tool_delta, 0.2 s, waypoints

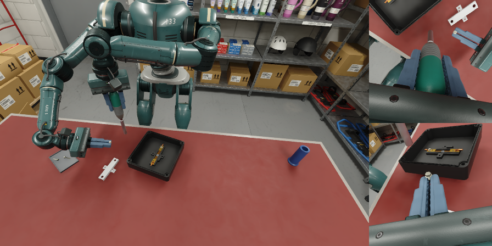R -281 561 422, 94 29 17, 16 6 -99, 3. L -214 387 455, 1 100 0, -93 0 -36, 30. Base. Camera 677, 4 71 70, 100 -5 0

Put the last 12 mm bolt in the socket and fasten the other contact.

R512504527501510494497 L500500500500500500471 B500500500
